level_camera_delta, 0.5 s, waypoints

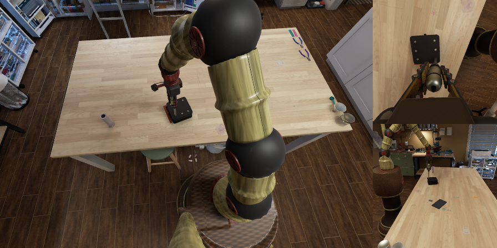R -66 773 484, 0 100 -1, 38 -1 -93, 32. Base. Camera 990, 0 91 42, 100 0 0

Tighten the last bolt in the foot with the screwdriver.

R502509498500500500468
